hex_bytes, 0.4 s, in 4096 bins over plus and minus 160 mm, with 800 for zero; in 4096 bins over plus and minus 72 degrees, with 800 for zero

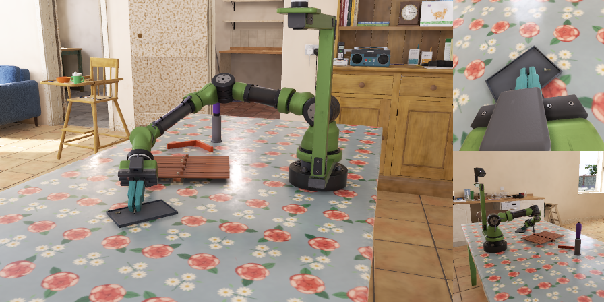R -222 405 973, 4 56 -83, -100 1 -4, 6. Camera 426, 0 27 96, 100 0 0

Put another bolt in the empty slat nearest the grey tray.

92B7DE66779C796855F02
